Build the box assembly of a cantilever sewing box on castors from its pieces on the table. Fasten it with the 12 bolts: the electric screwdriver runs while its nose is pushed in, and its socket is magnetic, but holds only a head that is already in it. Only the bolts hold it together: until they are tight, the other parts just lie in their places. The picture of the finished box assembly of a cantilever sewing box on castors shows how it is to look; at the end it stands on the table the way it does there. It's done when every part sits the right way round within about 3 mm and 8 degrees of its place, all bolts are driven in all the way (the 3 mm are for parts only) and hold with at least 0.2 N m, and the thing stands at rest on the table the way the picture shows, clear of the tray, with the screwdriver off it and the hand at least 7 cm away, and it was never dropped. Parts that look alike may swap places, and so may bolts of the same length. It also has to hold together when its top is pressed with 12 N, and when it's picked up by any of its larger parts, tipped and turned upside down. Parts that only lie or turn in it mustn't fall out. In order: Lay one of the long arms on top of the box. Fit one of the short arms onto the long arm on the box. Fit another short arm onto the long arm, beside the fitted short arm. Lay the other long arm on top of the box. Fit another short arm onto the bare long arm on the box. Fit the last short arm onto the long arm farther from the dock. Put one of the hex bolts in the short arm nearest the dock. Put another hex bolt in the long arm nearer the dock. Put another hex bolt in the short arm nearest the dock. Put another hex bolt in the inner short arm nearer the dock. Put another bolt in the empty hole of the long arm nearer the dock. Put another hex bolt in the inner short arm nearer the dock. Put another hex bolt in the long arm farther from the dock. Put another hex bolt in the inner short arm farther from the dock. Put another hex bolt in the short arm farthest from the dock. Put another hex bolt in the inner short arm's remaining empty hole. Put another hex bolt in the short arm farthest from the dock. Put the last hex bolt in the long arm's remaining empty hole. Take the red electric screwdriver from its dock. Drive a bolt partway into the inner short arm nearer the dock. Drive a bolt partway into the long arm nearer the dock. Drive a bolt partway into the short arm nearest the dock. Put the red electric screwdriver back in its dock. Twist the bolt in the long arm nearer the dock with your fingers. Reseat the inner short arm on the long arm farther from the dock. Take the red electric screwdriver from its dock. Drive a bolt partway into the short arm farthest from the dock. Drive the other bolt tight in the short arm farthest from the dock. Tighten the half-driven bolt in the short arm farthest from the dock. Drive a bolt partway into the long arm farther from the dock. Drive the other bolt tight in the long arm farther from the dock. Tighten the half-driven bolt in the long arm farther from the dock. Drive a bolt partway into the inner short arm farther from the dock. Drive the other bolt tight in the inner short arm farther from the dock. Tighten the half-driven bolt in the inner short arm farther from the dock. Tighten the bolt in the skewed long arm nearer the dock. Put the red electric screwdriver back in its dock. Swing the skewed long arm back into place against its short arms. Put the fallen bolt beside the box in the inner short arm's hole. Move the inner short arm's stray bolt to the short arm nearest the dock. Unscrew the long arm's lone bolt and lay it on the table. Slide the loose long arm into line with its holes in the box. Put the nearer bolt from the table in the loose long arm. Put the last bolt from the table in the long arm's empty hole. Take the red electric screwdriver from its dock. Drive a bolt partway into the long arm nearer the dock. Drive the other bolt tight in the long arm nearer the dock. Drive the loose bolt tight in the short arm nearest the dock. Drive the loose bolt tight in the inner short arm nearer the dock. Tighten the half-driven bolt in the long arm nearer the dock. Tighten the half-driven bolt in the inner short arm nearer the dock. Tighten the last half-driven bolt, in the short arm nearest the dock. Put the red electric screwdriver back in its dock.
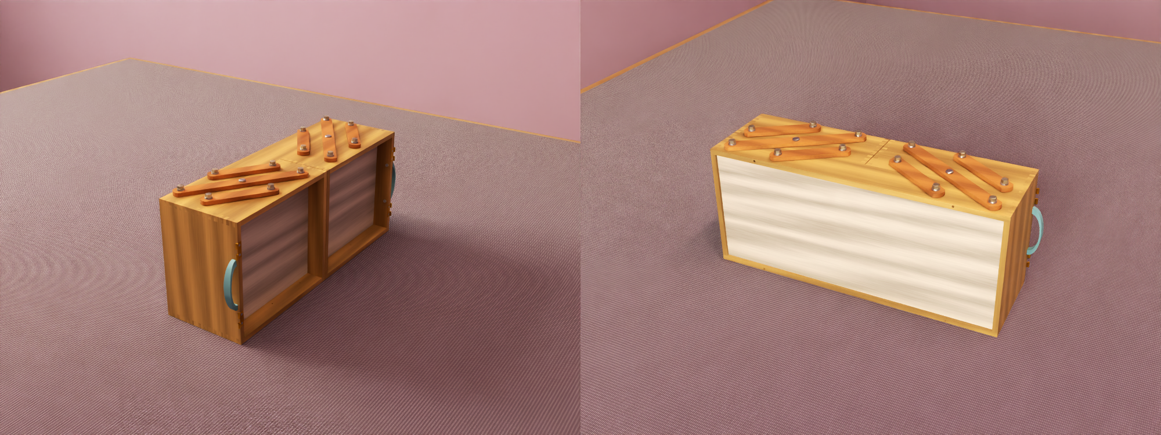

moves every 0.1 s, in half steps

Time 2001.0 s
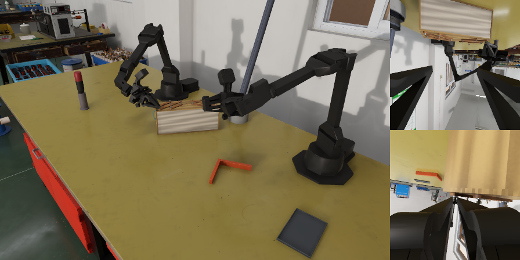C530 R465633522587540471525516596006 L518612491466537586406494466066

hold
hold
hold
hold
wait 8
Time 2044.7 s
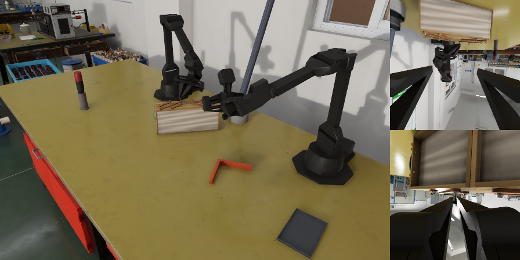C530 R484628540461533414592516465006 L518612491466537586406494466066

hold
hold
R504496500
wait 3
R503496499
R502496501498500499500
R500498500
hold
R500500500
hold
hold
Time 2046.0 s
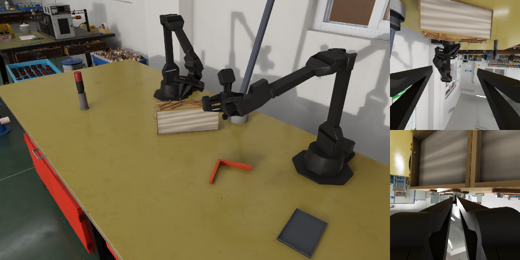C530 R484628539461533414592516465006 L518612491466537586406494466066

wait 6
R501494498498500499500
R502480496496500498500
R502468495
R502456495495500498500
R503450493
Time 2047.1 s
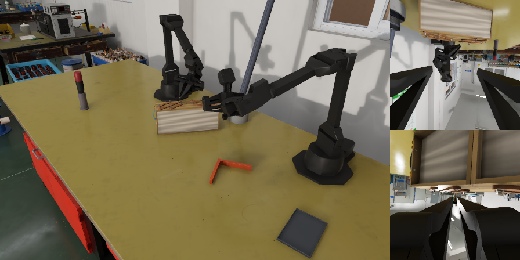C530 R484627540461533414592517465006 L518612491466537586406494466066

R502458495493500497500
R502474496495500498500
R501490498498502499500
R501494498
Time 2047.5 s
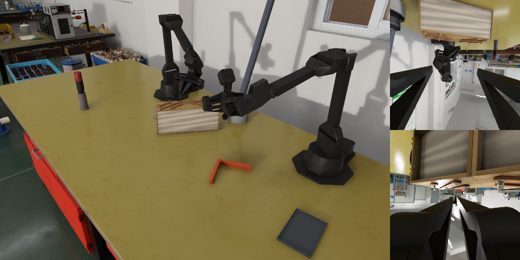C530 R484625540461533414592516464006 L518612491466537586406494466066

R501494498
hold
R503492497
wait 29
R502492496
R501492494496502498500
R501496494
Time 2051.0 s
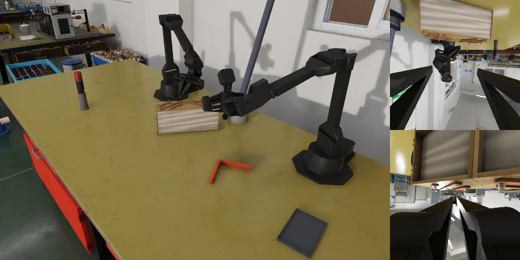C530 R484626540460533414592517464006 L518612491466537586406494466066

R501498494
R500500496
R498502495497500501500
R497504497
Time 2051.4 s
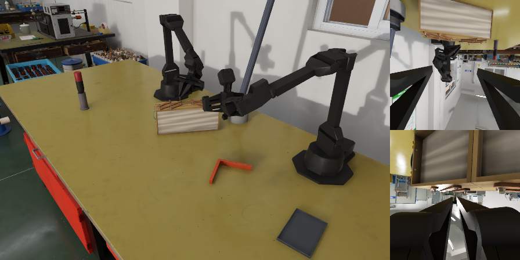C530 R484627540460533415592516463006 L518612491466537586406494466066

R496506498
R496504498
hold
hold
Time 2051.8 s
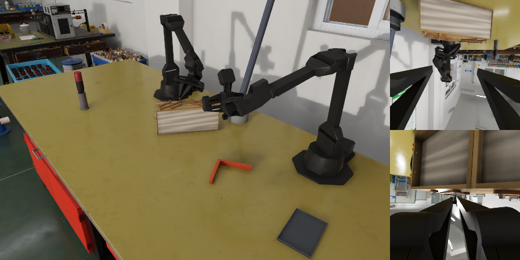C530 R484628539460533415592517464006 L518612491466537586406494466066

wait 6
R497496497
R499496497
R501498498
R503496499
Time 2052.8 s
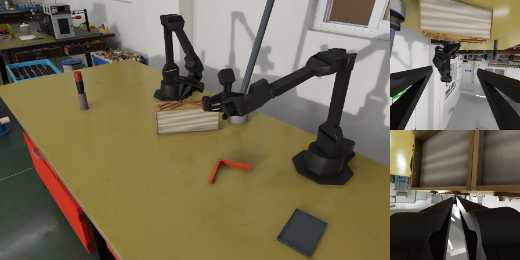C530 R484629539460533415592517464006 L518612491466537586406494466066

R505496498
R507496499496498498500
hold
hold
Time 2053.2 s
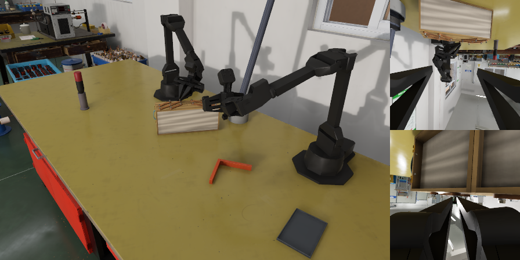C530 R484629539460533415591517463006 L518612491466537586406494466066

R507496499
hold
hold
hold
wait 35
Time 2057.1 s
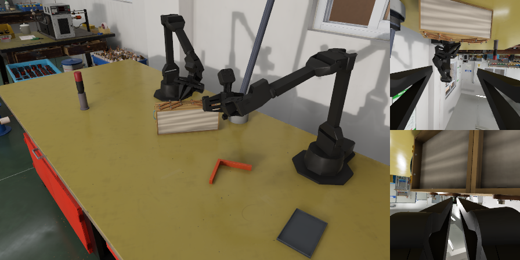C530 R484630539460533415592517463006 L518612491466537586406494466066

hold
hold
hold
hold
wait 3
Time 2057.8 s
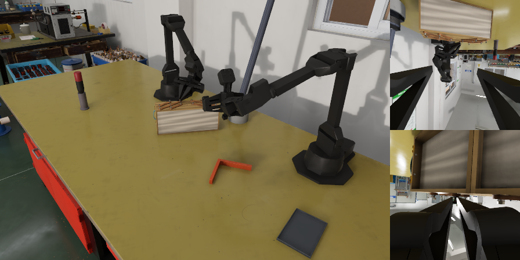C530 R484630539460533415592517463006 L518612491466537586406494466066

hold
hold
hold
hold
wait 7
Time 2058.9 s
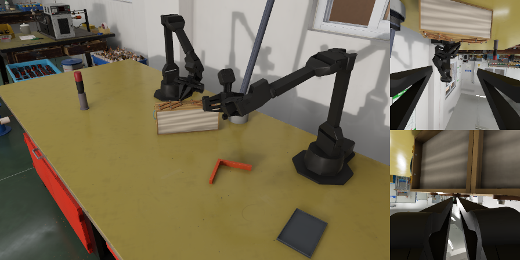C530 R484630539460533415592517464006 L518612491466537586406494466066

hold
hold
hold
hold
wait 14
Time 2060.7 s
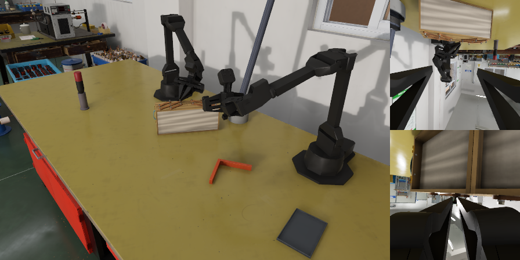C530 R484630539460533415592517464006 L518612491466537586406494466066

hold
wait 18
R505492498498498499500
hold
hold
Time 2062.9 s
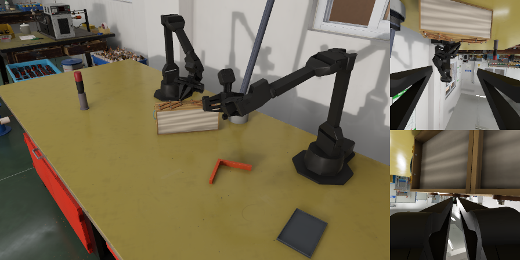C530 R484630539460533415592517464006 L518612491466537586406494466066

hold
R505492498498498499514 L497484503500500504460
R505492498498498499509 L492486512500502504460
R504490500 L488490523500506504460
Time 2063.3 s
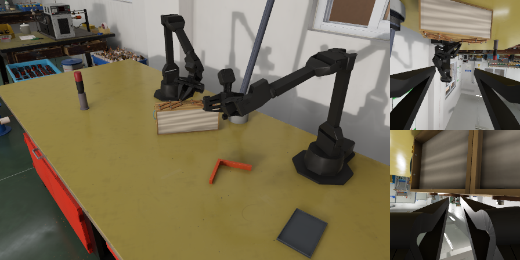C530 R484630539460533414592517464015 L518612491466537586406494466053

R503486503 L477496542498510504460
R504480506496500500500 L466502561499514502460
R504472511 L454510583499520502465
R505464513495502498500 L446516596499522502500
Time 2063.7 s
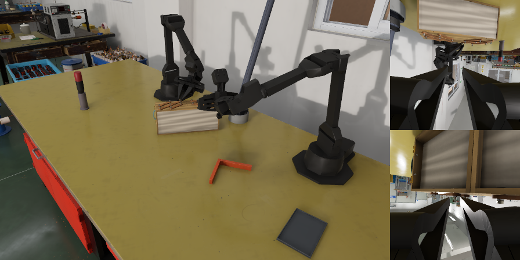C530 R484629540460533415591517463015 L514615498472538588404495472017

R496456518497504497500 L440520609499526502500
R484450521500510496540 L438522615499526502500
R464446526504516495540 L439522617498526504500
R443444529507524494540 L441522614498524504500
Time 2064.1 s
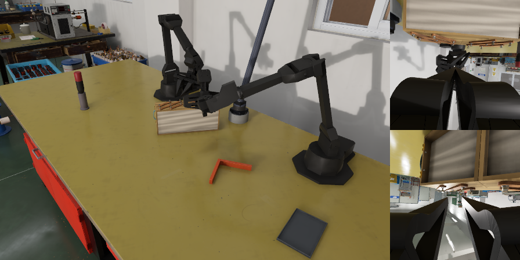C530 R483626543457535417590518461020 L506621512483539590401496484000

R414446532510532493540 L446524601498522504500
R386450535511538490532 L453528586498520504500
R373458540514542489500 L463530564500516504500
R369464544513542486500 L473532545500512504500
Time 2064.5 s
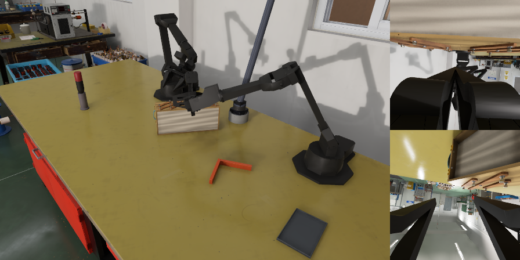C530 R467620550444544430582521447061 L498629529495541591400497496000

R368470546511540485500 L483532528
R367472548509540484500 L493530516
R365474547508538486500 L497524512500502504500
R365476547507538485500 L500516511
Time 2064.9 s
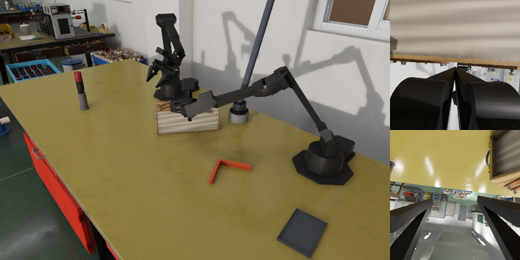C530 R446618558433554448570522432066 L496637531498542591400497499000

R368478546503536484500 L501512512502502501500
R368480546500534485500 L503506512502502501500
R370482545498534486500 L504508511500502500500
R370484545497532488500 L506512511
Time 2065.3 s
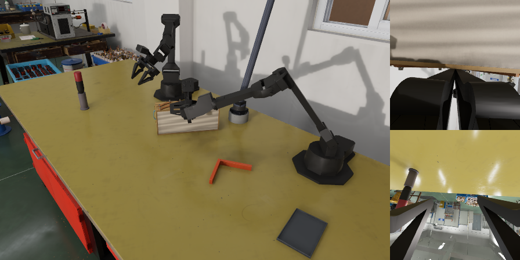C530 R425618566430562465558521421066 L496639532498541591400497499000

R370484545494532489500 L507512510
R369486544491530490500
R368486542491530491500 L506512505496502500500
R366486541488530492500
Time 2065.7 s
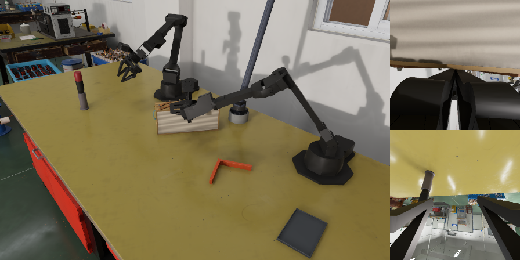C530 R405618575429566476545517412066 L496639532498540591400496499000

R366486541488528497500
R364486540487528499500
R362486539486528502500
R366488536485526504500
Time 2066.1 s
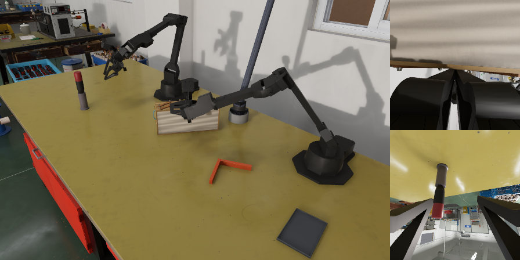C530 R384619582428568485531512406066 L496639532498540591400496499000

R373490533487522505500
R387492528489518506500
R406494519490514507500
R426494513492510508500
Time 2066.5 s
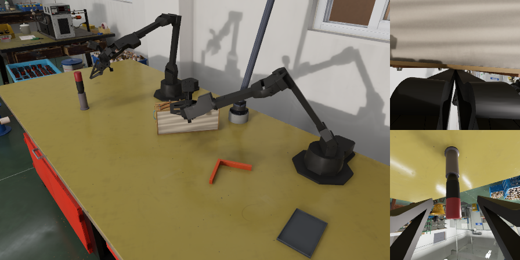C530 R367621587426567490520507402066 L496639532498540591400496499000

R449492506
R464488502
R477486498
R484482497
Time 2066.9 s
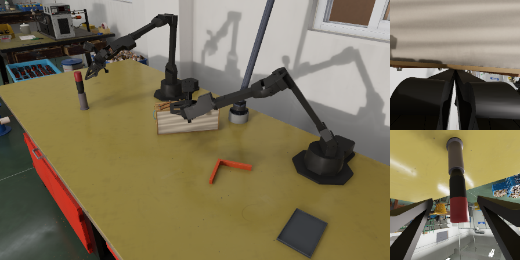C530 R362623588426566491518506402066 L496639532498540591400496499000

hold
hold
hold
hold
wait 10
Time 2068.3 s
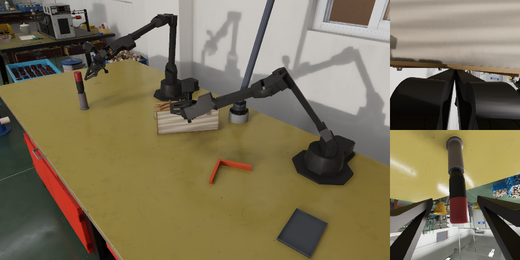C530 R362623588426566491518506402066 L496639532498540591400496499000

hold
hold
hold
hold
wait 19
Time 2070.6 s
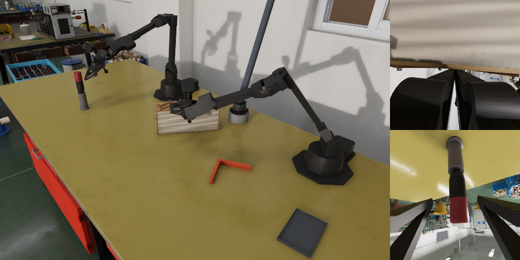C530 R361623588425566491518506402066 L496639532498540591400496499000

hold
hold
hold
hold
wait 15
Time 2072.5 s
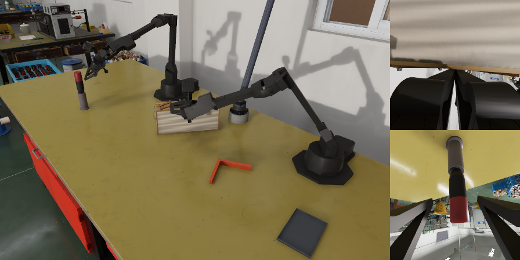C530 R361623588425566491517506402066 L496639533498540591400496499000

hold
hold
hold
hold
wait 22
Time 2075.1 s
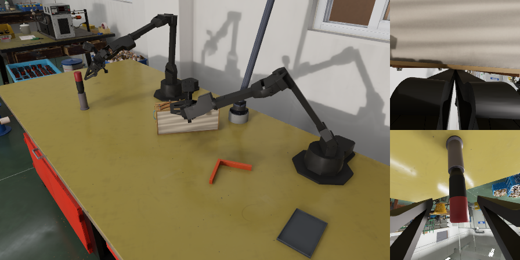C530 R361623588425566491517506402066 L496639533498540591400496499000

hold
hold
hold
hold
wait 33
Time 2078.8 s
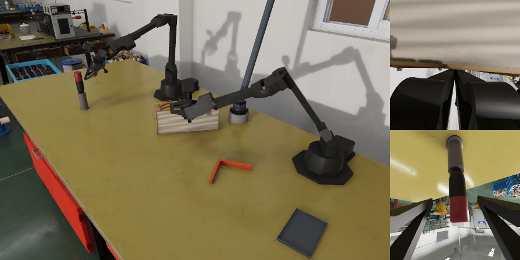C530 R361623588425566491517506402066 L496639533498540591400497499000

hold
hold
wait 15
R490484498
R485486495
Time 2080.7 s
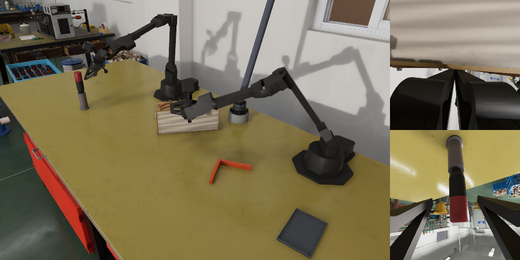C530 R361623588425566491517506402066 L496639533498540591400497499000

R476494494
R467504492
R457514489
R451522487
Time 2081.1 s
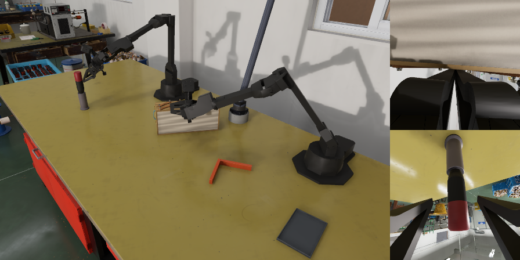C530 R358626587426566491517506402066 L496639533498540591400497499000

R449524486
R452518490
R459508493
R467496496
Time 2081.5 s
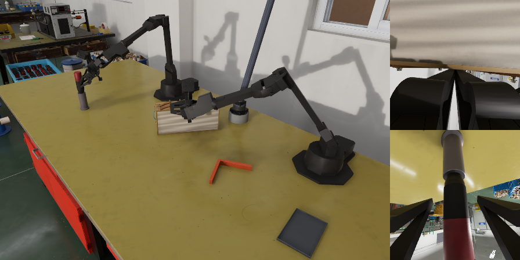C530 R353633585426566491517506402066 L496639533498540591400497499000

R475488498
hold
hold
hold
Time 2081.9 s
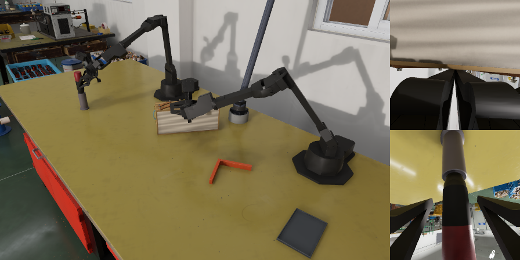C530 R351634585426566491518506402066 L496639533498540591400497499000

R487478499496502505460
R487478499496502505460
R487478499496502505460
R487478499496502505460
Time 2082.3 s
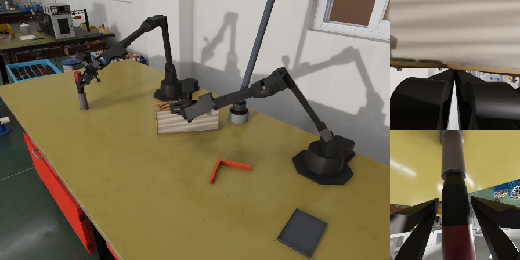C530 R351634585426566491517506402042 L496639533498540591400497499000

R487478499498502505460
R489480500498502505463
R488480501
hold
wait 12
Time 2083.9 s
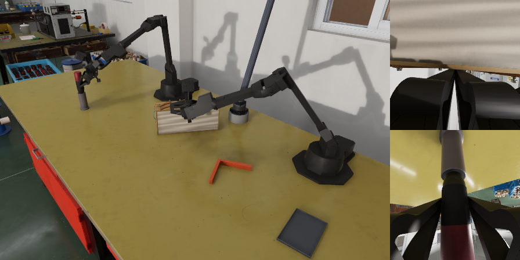C530 R351634585425566491517506402036 L496639533498540591400497499000

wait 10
R489474500
R487458499496500509500
R487442499493500510500
R487426499
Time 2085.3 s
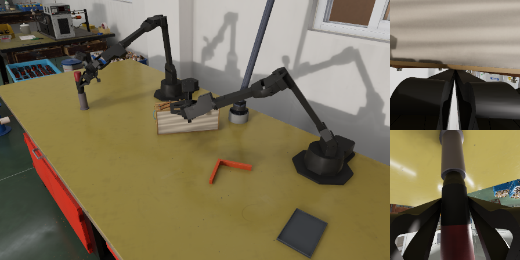C530 R351634585426566491517506402036 L496639533498540591400497499000

R489408500492500512500
R489386500
R489370500
R492354499492502514500
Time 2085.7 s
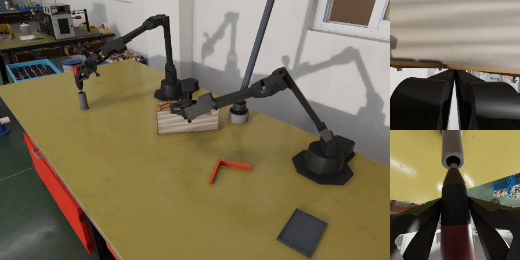C530 R351625585426566491518506402036 L496639533498540591400497499000

R495342498
R502336496492500514500
R515338491492494512500
R533354484492488512500
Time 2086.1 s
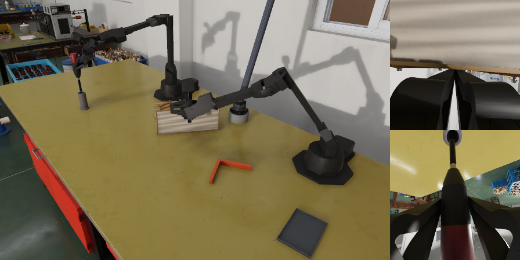C530 R352609585425566491518507402036 L496639533498540591400497499000

R555374474493480510500
R579398465494472508500
R600420457495466506500
R617442454496462505500
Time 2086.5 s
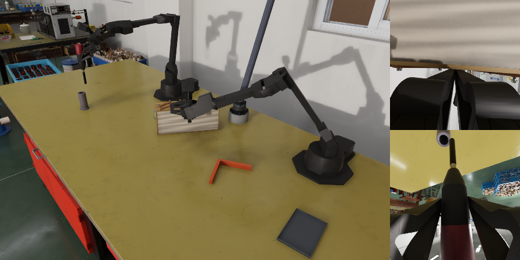C530 R363599581427566480532507405036 L496639533498540591400497499000

R629460452497458503500
R631466451497456503500
R631464451496456505500
R631464451494456504500
